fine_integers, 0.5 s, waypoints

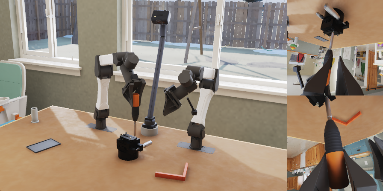R 302 53 275, 40 59 -70, -83 56 0, 36. L 248 187 235, 36 -71 -60, 89 45 0, 17. Camera 1555 667 728, -87 -40 -28, -42 91 2
30232,5298,27487,-11286,21222,4673,3589,24798,18700,23522,12048,19438,-5946,1672

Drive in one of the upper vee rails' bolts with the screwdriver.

30301,5275,27484,-11271,21224,4687,2589,24796,18706,23513,12059,19452,-5937,1672
